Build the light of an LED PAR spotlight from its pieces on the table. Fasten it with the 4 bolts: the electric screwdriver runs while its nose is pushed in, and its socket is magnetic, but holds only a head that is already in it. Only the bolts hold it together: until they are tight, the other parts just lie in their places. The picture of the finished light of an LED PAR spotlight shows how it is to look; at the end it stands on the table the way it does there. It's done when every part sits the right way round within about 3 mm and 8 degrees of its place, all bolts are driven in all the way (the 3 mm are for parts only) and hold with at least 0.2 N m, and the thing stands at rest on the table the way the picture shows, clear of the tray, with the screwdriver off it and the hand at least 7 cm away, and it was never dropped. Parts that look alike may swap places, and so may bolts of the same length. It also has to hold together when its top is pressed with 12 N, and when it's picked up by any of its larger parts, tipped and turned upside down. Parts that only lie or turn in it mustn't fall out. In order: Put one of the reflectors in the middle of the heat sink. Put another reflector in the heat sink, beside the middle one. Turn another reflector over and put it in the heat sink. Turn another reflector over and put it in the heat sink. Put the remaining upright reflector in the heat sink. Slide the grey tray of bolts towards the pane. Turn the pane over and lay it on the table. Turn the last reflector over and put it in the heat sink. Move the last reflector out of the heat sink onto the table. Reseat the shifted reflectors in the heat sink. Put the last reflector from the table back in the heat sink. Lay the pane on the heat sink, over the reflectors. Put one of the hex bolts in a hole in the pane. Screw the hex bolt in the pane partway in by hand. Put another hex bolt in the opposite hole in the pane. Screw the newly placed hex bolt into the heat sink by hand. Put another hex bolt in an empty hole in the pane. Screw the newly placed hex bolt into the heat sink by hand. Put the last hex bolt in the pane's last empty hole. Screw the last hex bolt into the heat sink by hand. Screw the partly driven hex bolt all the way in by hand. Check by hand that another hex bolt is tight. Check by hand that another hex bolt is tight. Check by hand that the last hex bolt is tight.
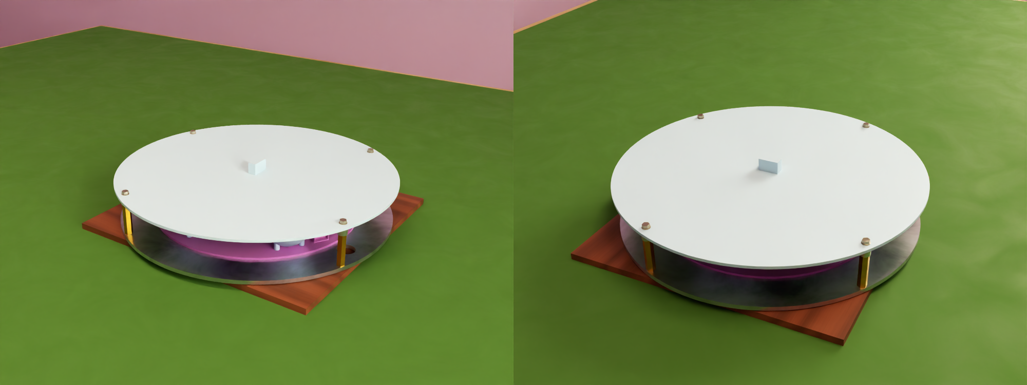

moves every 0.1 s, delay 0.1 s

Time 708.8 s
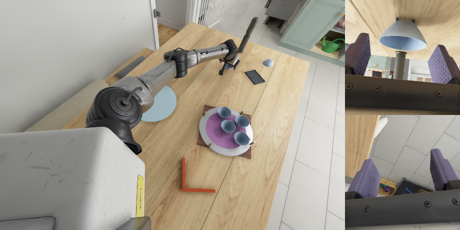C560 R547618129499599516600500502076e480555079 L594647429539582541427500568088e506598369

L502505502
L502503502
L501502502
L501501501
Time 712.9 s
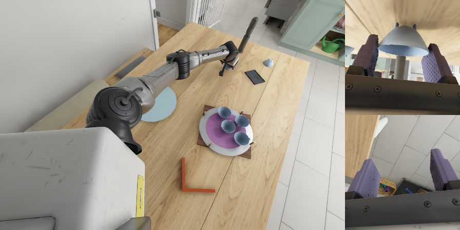C560 R547618129499599516600500502076e480555080 L594647429539582542426500568066e505598369

L475495475e455491521
L469500466
L467502462
L467502462
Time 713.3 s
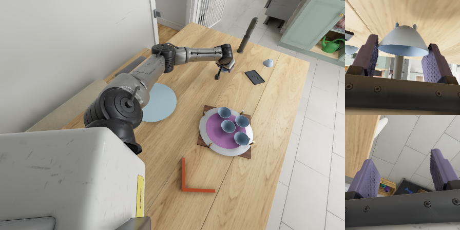C560 R547619129499599517600500502076e480555079 L582646416539582542426500568066e486593378

L468501463
L470501467
L474503473
L482506483
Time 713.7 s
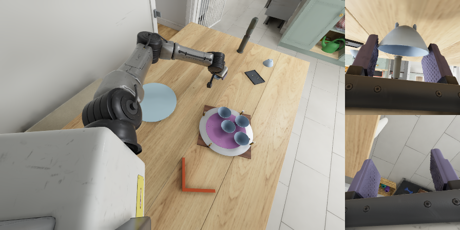C560 R547619129499599517600500502076e480556079 L570647403539582542427500568066e474584382

L491509491
L497508497
hold
L500501500
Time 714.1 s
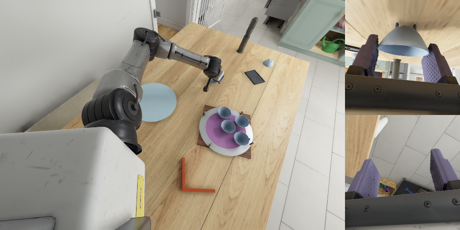C560 R547619129499599516600500502076e480556079 L567649400539583541427500568066e473583382

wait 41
L500501500500500500516
hold
hold
hold
hold
